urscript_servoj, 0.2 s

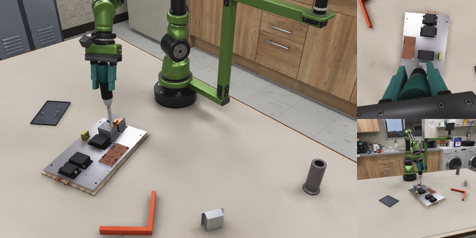R joints 17 -7 21 120 2 59 121, 348 74 224, 28 21 -94, 61 -79 0, 38. Camera 781 890 757, -54 -60 -59, -74 67 0
servoj([0.2981, -0.1174, 0.3614, 2.0920, 0.0395, 1.0297, 2.1138])
rq_move(151)

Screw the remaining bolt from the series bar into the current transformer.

servoj([0.2989, -0.1293, 0.3584, 2.0658, 0.0224, 1.0744, 2.1087])
rq_move(251)
